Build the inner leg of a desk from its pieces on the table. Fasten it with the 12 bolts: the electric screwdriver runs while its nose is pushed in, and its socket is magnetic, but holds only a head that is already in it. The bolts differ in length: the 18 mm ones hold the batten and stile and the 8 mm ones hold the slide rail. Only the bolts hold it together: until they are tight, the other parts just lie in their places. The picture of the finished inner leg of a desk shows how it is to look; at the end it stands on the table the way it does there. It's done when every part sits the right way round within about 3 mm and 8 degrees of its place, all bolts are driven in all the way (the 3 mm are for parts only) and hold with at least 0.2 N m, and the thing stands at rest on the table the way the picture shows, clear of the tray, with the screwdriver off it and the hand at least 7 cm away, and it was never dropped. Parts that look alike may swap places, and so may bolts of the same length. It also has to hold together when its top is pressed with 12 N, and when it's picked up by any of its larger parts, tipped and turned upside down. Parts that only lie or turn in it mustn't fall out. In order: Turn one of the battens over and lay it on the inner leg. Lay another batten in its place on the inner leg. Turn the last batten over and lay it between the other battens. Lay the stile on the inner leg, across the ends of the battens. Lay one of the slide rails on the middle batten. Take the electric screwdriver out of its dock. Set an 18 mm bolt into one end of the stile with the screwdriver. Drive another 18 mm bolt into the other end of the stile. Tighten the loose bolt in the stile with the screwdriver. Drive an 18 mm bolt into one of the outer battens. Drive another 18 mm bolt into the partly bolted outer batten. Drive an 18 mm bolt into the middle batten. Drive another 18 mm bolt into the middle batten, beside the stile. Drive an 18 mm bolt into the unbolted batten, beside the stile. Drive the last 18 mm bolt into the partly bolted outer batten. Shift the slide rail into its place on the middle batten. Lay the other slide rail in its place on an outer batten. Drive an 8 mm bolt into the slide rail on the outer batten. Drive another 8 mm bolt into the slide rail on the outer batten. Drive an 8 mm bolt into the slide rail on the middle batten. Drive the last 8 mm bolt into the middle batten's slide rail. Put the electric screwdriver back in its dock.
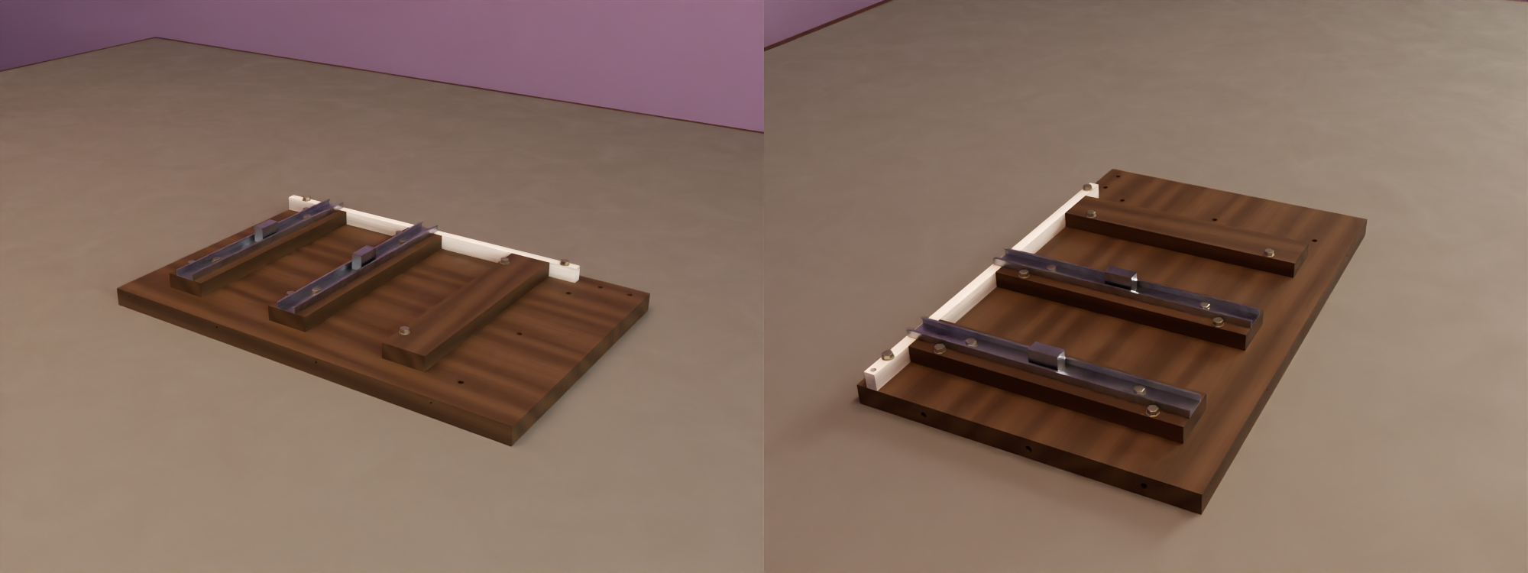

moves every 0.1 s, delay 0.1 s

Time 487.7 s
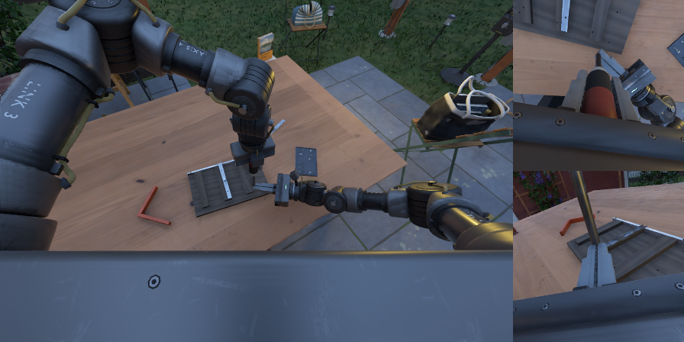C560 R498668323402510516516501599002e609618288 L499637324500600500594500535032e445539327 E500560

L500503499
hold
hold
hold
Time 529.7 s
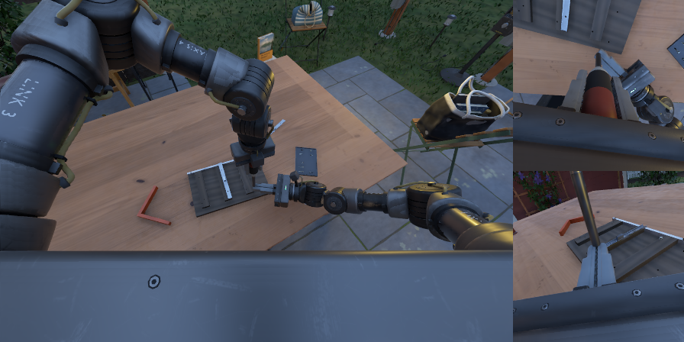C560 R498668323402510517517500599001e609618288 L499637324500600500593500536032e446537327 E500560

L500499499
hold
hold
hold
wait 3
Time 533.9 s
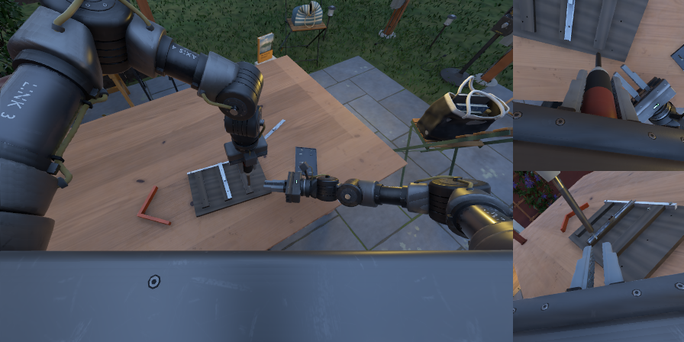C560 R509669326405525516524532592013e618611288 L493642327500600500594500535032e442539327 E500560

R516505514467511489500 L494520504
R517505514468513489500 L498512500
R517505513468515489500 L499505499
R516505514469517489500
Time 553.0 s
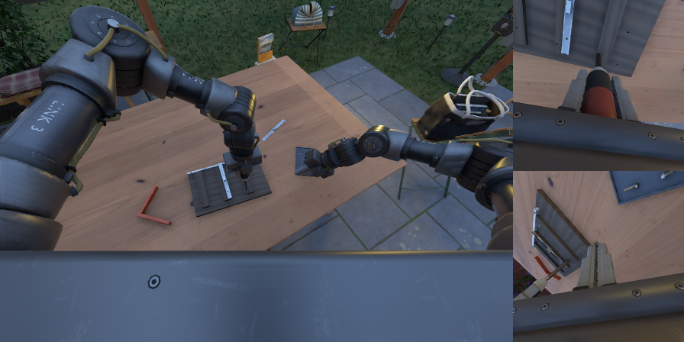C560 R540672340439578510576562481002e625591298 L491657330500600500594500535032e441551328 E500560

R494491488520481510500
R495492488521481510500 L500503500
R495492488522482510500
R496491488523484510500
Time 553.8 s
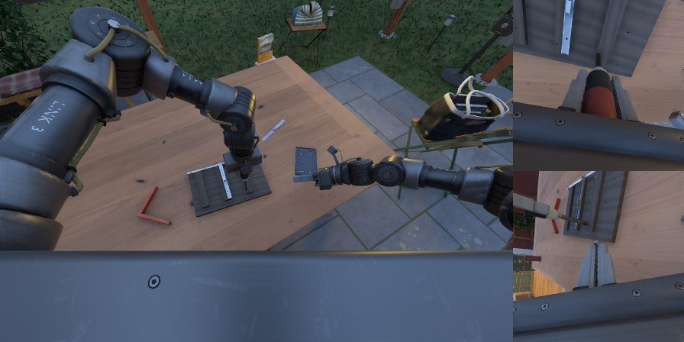C560 R536664329413548514546565561002e635594285 L491657330500600500594500535032e441551328 E500560

R496491488527489509500
R496492488527490509500 L500503500
R496492487527491509500
R496491488527493509500
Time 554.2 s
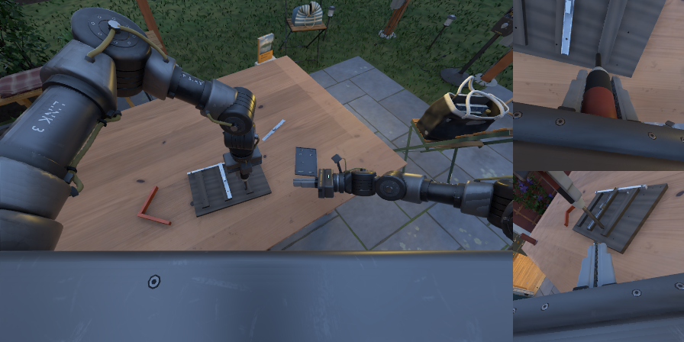C560 R534661324406530515527539588002e637597280 L491657330500600500594500535032e441551328 E500560

R497492489524495508500 L500503500
R498494491520497506500
R498495492517498505500 L500504500
R498495494514498504500
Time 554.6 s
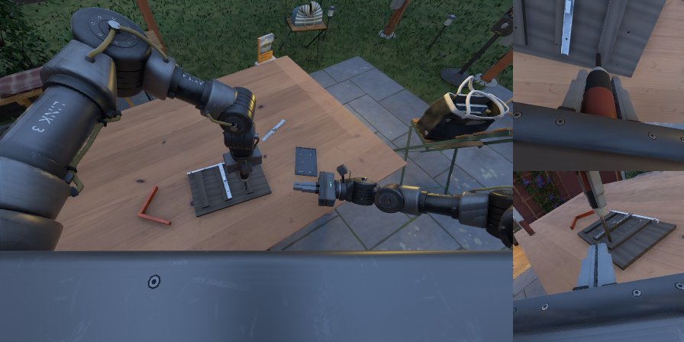C560 R533657319402514516518510598002e636601276 L491657330500600500594500535032e441551328 E500560

R499497496508499503500
R499499499
hold
hold
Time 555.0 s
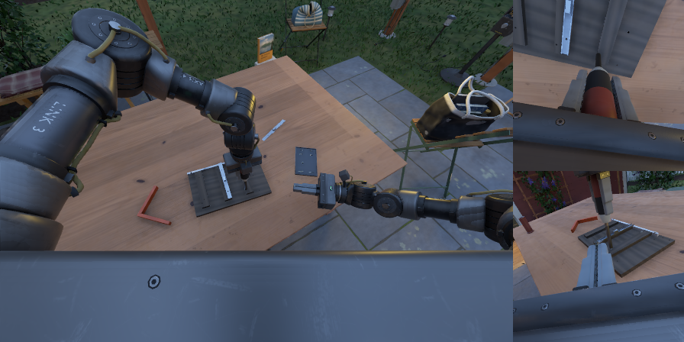C560 R533656318402509516516500599002e636603275 L491657330500600500594500535032e441551328 E500560

hold
L500504500
hold
hold
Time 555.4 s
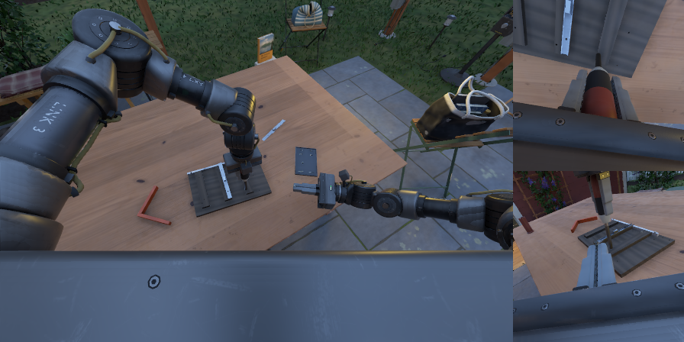C560 R533656318402509516516500599002e636603275 L491658330500600500594500535032e441552328 E500560

hold
hold
hold
L500504500
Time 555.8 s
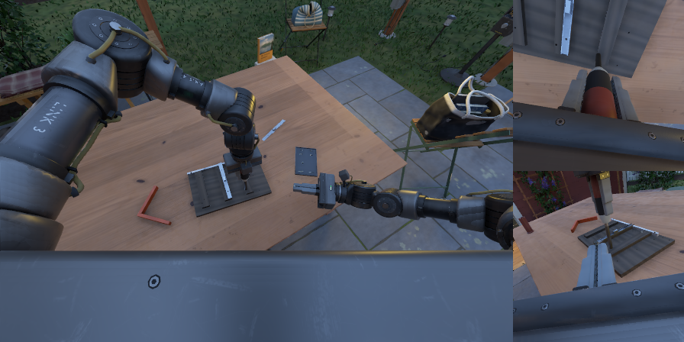C560 R533656318402509516516500599002e636603275 L491658330500600500594500535032e441552328 E500560

hold
hold
hold
hold
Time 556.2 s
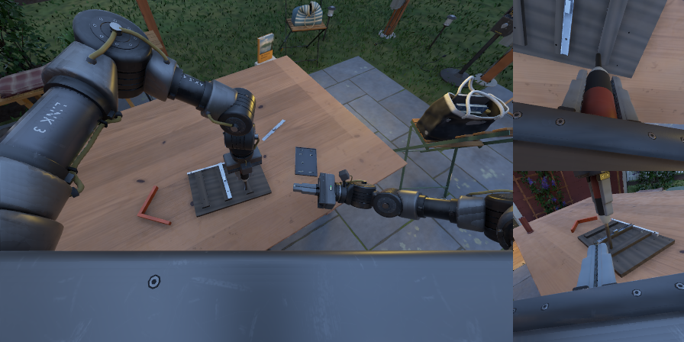C560 R533656318402509516516500599002e636603275 L491658330500600500594500535032e442552328 E500560

hold
hold
hold
hold
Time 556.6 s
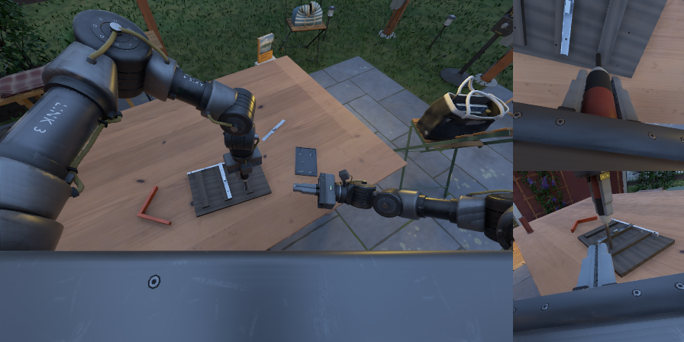C560 R533656318402509516516500599002e636603275 L491658330500600500594500535032e442552328 E500560

L500504500
hold
hold
hold
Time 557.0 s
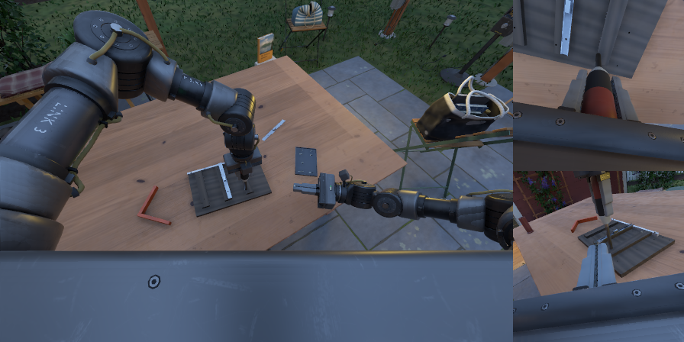C560 R533656318402509516516500599002e636603275 L491658330500600500594500535032e442552328 E500560

hold
hold
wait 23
L496502498502500495500
L489500495505500488500
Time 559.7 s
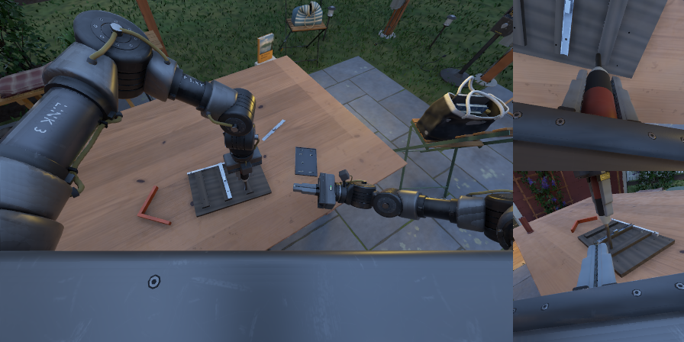C560 R533656318402509516516500599002e636603275 L490658330500600500594500535032e441552328 E500560

L484500494506500482500
L482502494506500481500
L482506494506500481500e434519486
Re500498504 L483508494506500482500
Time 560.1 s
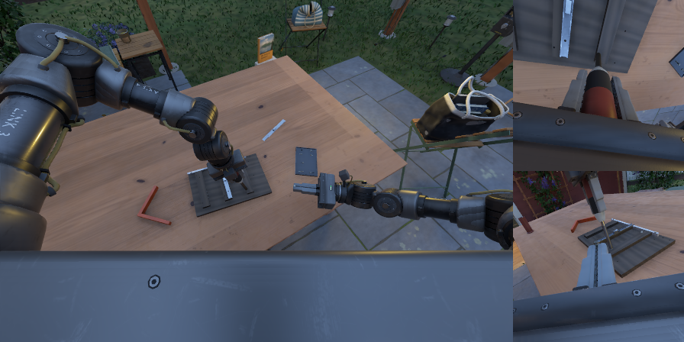C560 R533656318402509516516500599002e637603275 L484658327526596510590472533032e419555327 E500560

L488500496504500488500
L495488498501500496500
R497502500 L500482500
R492504501 L501484500
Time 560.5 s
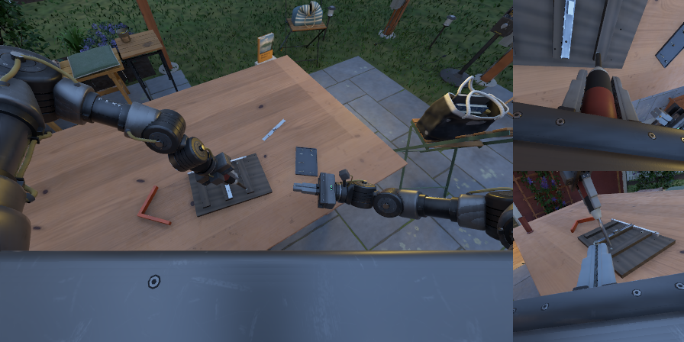C560 R533656318402509516516501599002e637602276 L480656325540591515585458531032e400560320 E500560

R479507503 L503483499500500501500
R466511506 L506477498499500503500
R457514508 L514471498497500508500
R455516508 L523470497495500514500
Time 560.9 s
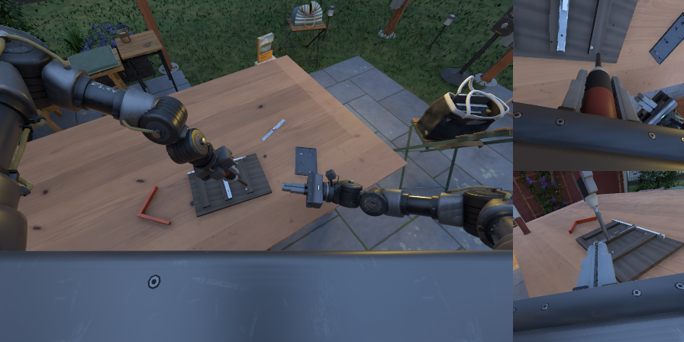C560 R522660320402508516516500599002e631607279 L482647325536592514586461532032e402553322 E500560

R456516508 L530471497494500518500e576454513
R459514507 L532473496494500519500
R466511505 L529475495494500517500
R476508503 L524479495494500515500
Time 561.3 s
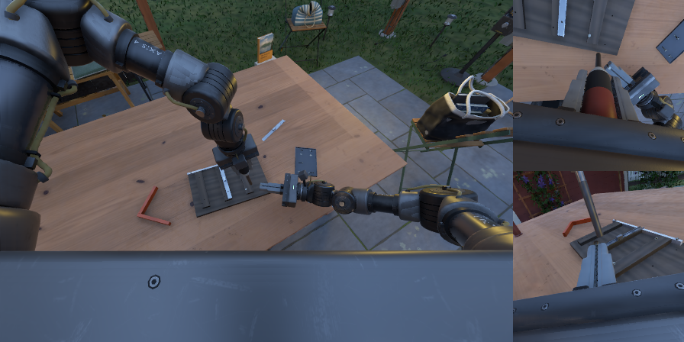C560 R502667323402508516516501599002e614617285 L493636323512599505593487534031e429536326 E500560

R487504502 L515489497496500510500
L507501498499500505500
R500501500 L502506499500500501500
hold
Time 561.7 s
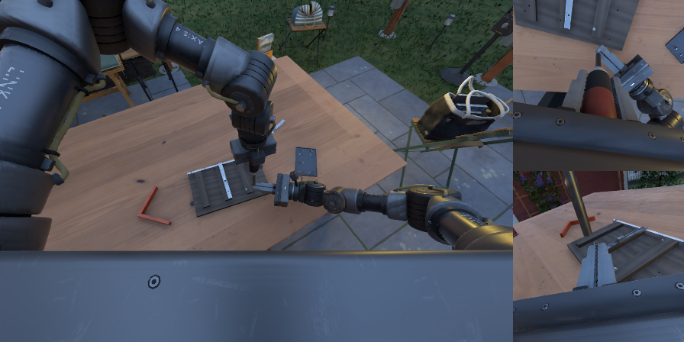C560 R498668324402509516516501599002e609619286 L499633322499600501594500534032e447530325 E500560

hold
hold
L500499500
hold
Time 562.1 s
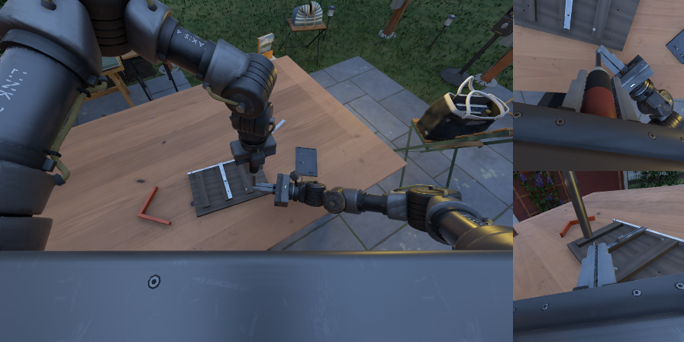C560 R498668324402509516516501599002e609619286 L499634322500600500594500535032e448531325 E500560

hold
hold
hold
hold
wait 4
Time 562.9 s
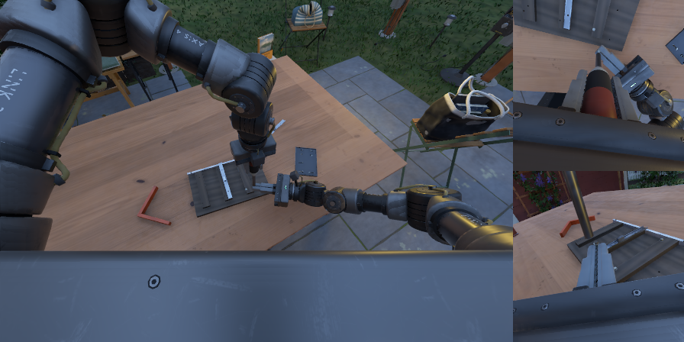C560 R498668323402509516516501599002e609619286 L499634323500600500594500535032e448531325 E500560

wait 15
L500500501
L499503502
L499505503
L499505502
R500499500 L499505501
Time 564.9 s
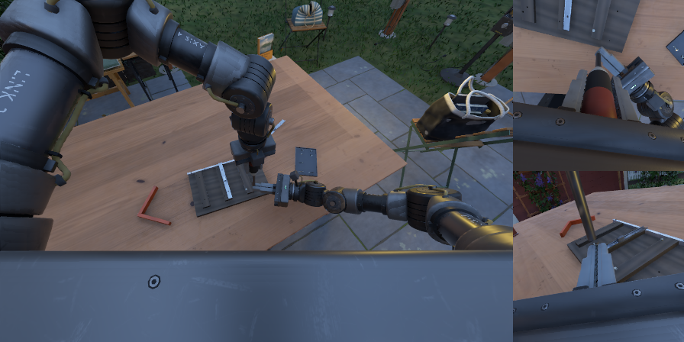C560 R498668324402509516516501599002e609619286 L499635323500600500594500535032e447532326 E500560

L500505500
L499505500
L499506500e503502500
L499506500
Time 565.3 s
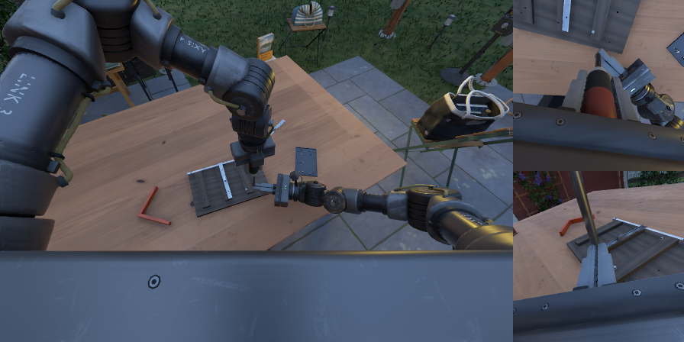C560 R498669324402510516516501599002e609619286 L499637324500600500594500535032e447534326 E500560

hold
hold
hold
hold
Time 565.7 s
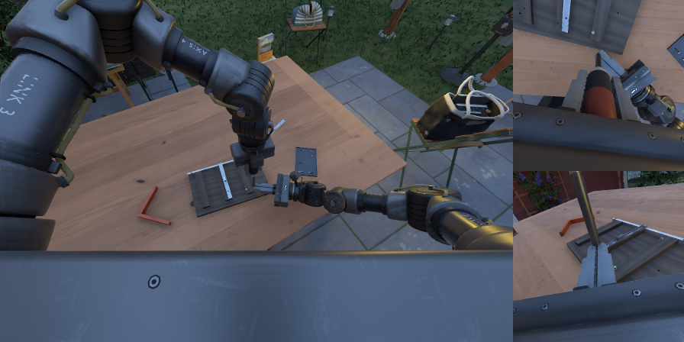C560 R498669324402510516516501599002e609619286 L499638324500600500594500535032e448534326 E500560

hold
L500501499
L500498499
L500496499
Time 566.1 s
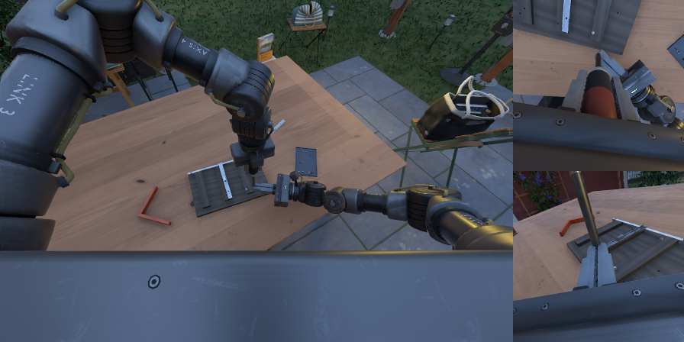C560 R498669324402510516516501599002e609619286 L499638324500600501594500535032e448534326 E500560

hold
hold
hold
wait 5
L500499500
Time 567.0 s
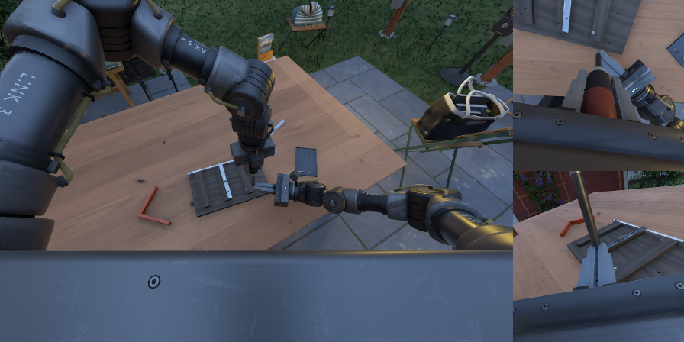C560 R498668324402509516516500599002e609619286 L499637324500600501594500535032e448533326 E500560

hold
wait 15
R500500500500499500515
R500500500500499500511
R499500499500500500500
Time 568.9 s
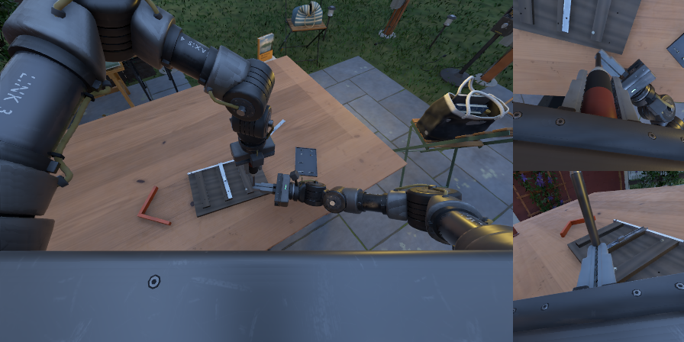C560 R498668324402509515516500599004e609619286 L499637324500600501594500535032e448533326 E500560

hold
R501500499
R504500499
R508500498
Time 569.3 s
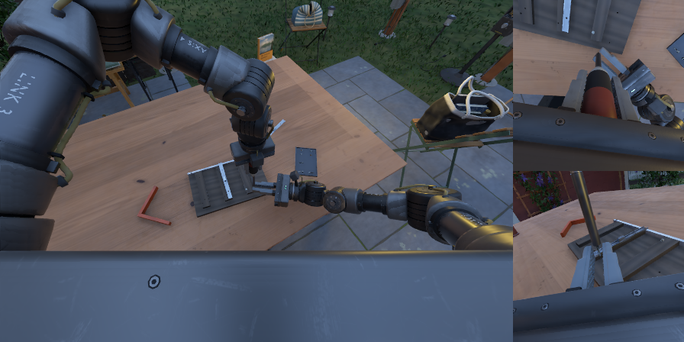C560 R498668323402509516516501599013e609619286 L499637324500600500594500535032e448533326 E500560

R512500497 L500497500
R514500497 L500496500
R511499497
R509499499498500499500 L498499499
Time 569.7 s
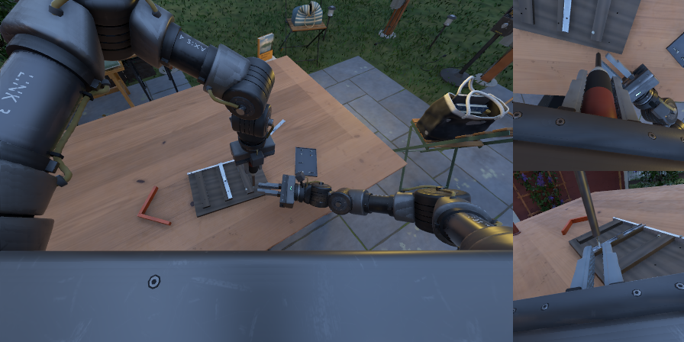C560 R503668322402509516516501599013e612618285 L499636324500600500594500535032e448533326 E500560

R507500503492501498500 L492501499
R507502508485502496500 L484503498
R508503510480503494500 L472505497
R510503511475504492500 L461508497
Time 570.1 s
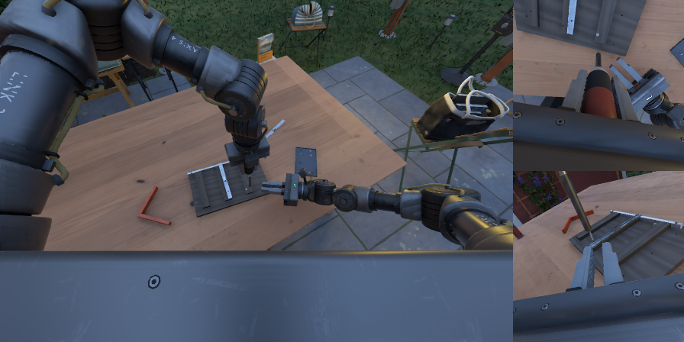C560 R506669324403516516518515597013e615616285 L494637323500600501594500535032e444533326 E500560

R511504513471507491500 L454511496e461504501
R513504514469509491500 L454514496
R515505515469510490500 L460517495
R516505515469512490500 L470519496499500501500
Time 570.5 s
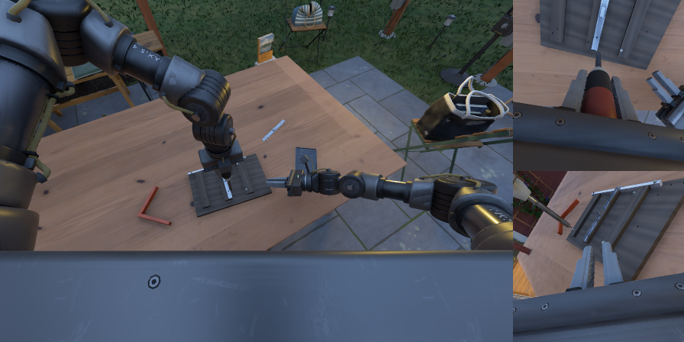C560 R512671330408535515533551580013e619610288 L475643322500600501594500535032e429536327 E500560

R516505515470514490500 L485517498
R516504515471515490500 L498512500
R516504515471516489500 L502505500
R516504515472518489500
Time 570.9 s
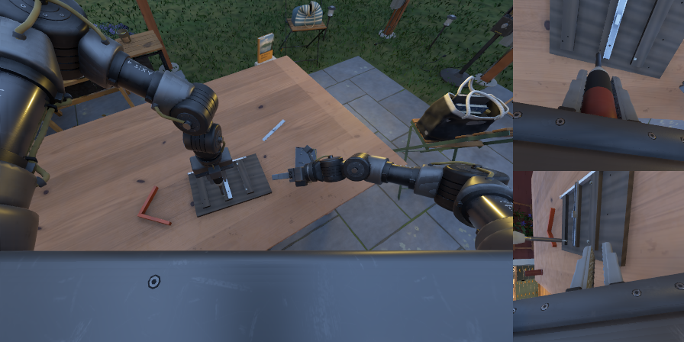C560 R519673337418555513555572542013e620605292 L469650321499600500594501535032e422542327 E500560

R515503515474520489500
R516503515475521489500e494487517
R516504515476523488500
R516504515477524488500 L500499500
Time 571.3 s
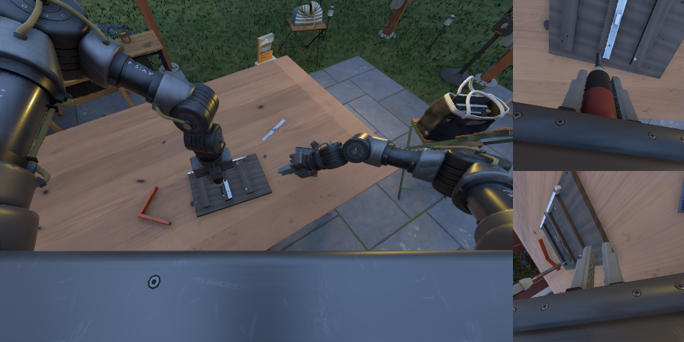C560 R526674343432573511573568494013e618599299 L470649321499600500594501535032e423542327 E500560

R517504514478525488500
R517503514480525488500
R516503515482526488500
R515503514483528488500
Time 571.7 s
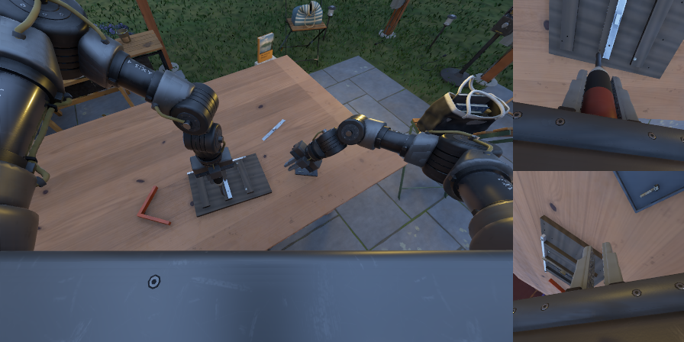C560 R533675350450586508572546448013e613595305 L469649321499600500594501535032e423541327 E500560

R516503515484529487500
R516503515486529486500
R516502515488530486500
R516502514490531486500
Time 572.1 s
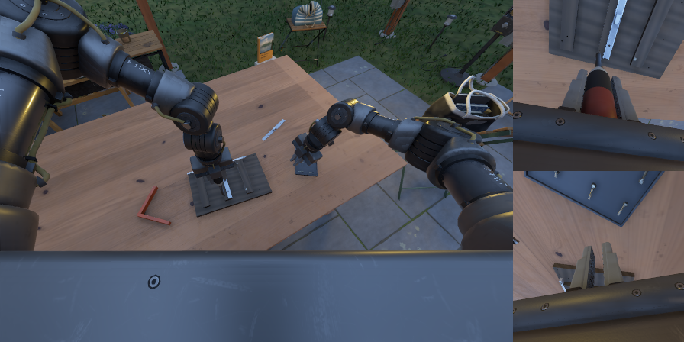C560 R540677356471596505547518414013e603592312 L469649321499600500594501535032e423541327 E500560

R517502514491531486500
R516505513493530486500
R514510511495527487500
R512514509497521490500
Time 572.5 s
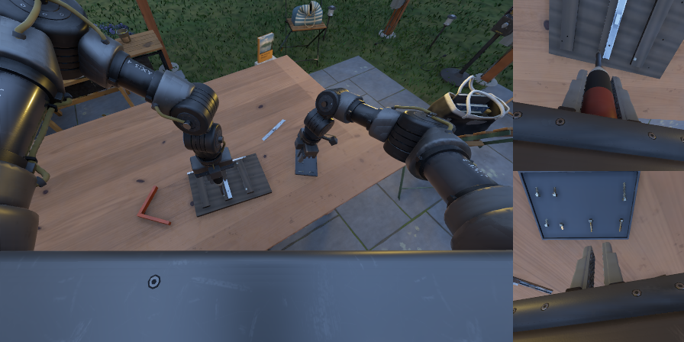C560 R547678363492600501506502400013e591590318 L469649321499600500594501535032e423541327 E500560

R507515505499511494500
R503513501
R501507499
hold
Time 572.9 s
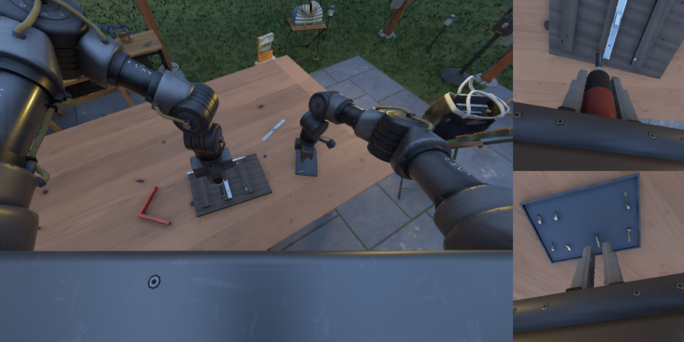C560 R550684364500600500491500400013e582592319 L470649321499600500594501535032e423541327 E500560

hold
hold
hold
hold
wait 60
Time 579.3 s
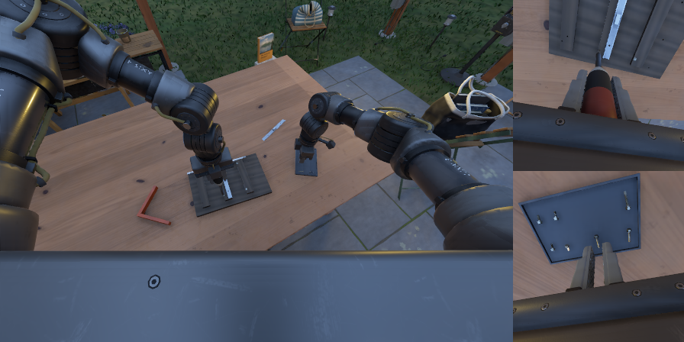C560 R550684364500600500491500400013e582592319 L470649321499600500594501535032e423542327 E500560

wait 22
R500501500500500500496 L500500500
R500504500 L501503502
R499508500 L502506503
R499512500 L501506502
R500512499 L500505501
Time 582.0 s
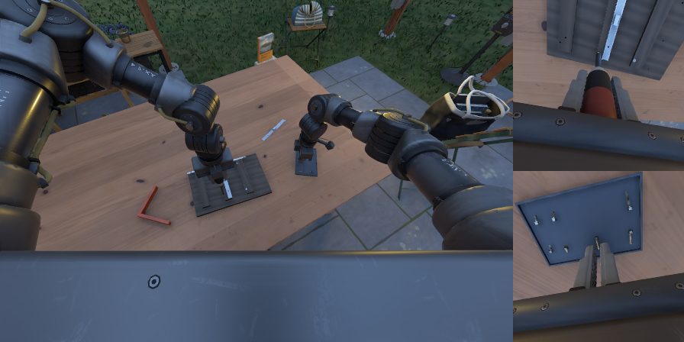C560 R549687364500600500491500400008e581593319 L470651322499600500594501535032e423543327 E500560

R500509499 L500504499
R499505500 L500503499e497508500
R500502500 L500504499
L500503500
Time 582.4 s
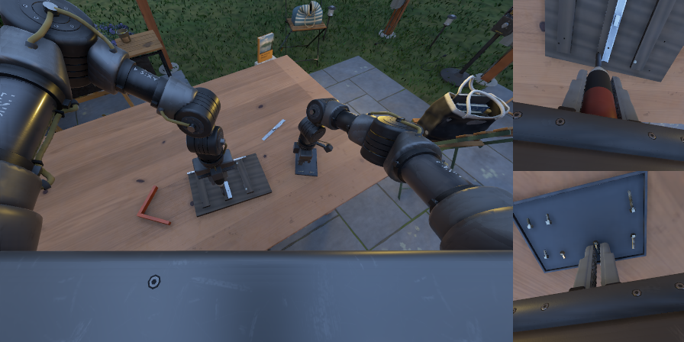C560 R549690364500600500491500400008e579594318 L470653322499600500594501535032e423545327 E500560

Le497505500
hold
hold
R500500500500500500497
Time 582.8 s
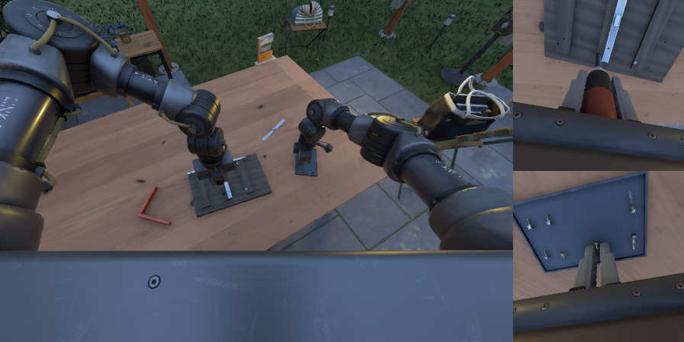C560 R549690364500600500491500400008e578595318 L470654322499600500594501535032e422548327 E500560

hold
hold
hold
R500501500500500500497
hold
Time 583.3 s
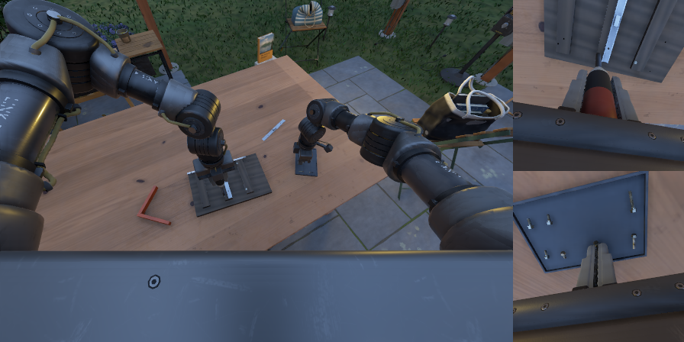C560 R549690364500600500491500400002e578595318 L470654322499600500594501535032e422548327 E500560

hold
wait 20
R500498500 L500500500
R500493500 L500503500
R500486498500497501500 L500504500
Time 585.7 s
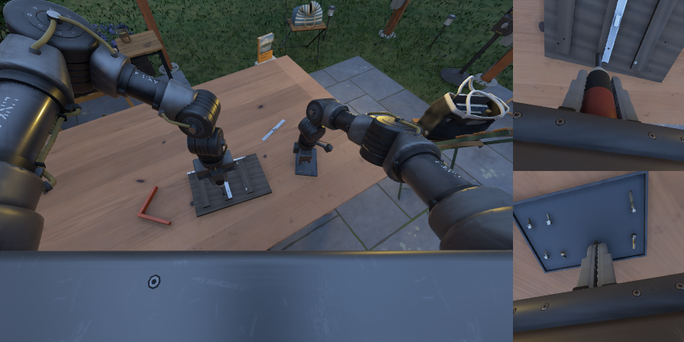C560 R549690364500600500491500400002e578595318 L470654322499600500594501535032e422548327 E500560

R498479494501490505500 L500505500
R496477491502484508500 L500505500
R495483488503479510500 L501505500
R494490487504475512500
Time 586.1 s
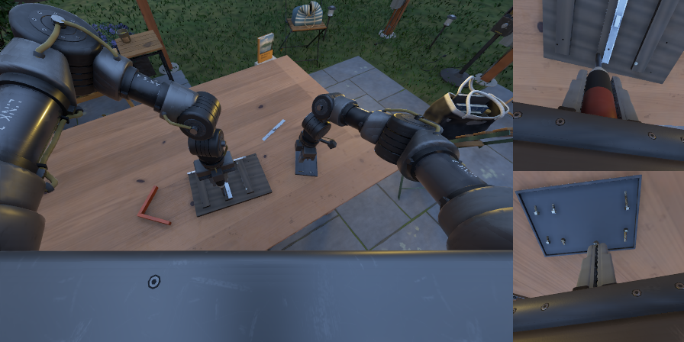C560 R549682363494600501505502400002e588592318 L470656322499600500594501535032e422550327 E500560

R494493487505474512500e534498488 L500504500
R494494487507475512500
R494494487508475512500
R494494487509475511500
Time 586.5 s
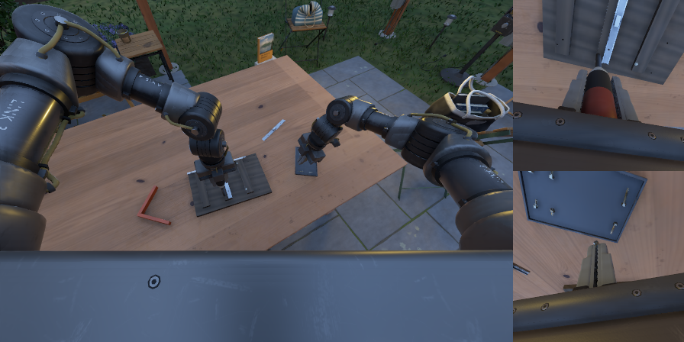C560 R546678357476597504540513409002e602592313 L470656322499600499594501535032e422550327 E500560

R494494488511476511500
R494494487512476511500
R494494487513477511500
R494494487514478511500
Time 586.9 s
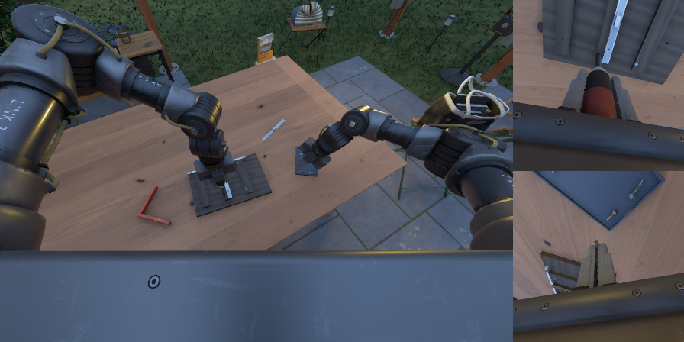C560 R543676351459591506566534433002e614592306 L470656322499600500594501535032e422550327 E500560

R494494486515478511500 L500504499
R494492487516478510500
R495492487517479510500
R495492487518480510500 L500503500500500499500
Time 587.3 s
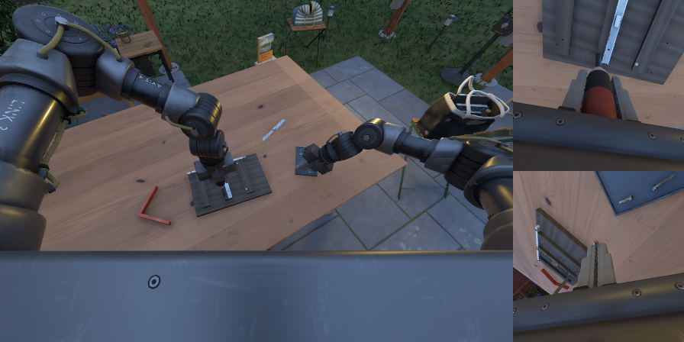C560 R541673345443582509576557467002e623593299 L470656322499600500594501535032e422550327 E500560

R495493487519481510500
R495492487520482510500
R495492486520482509500 L501504500
R495492486521483509500e511500486
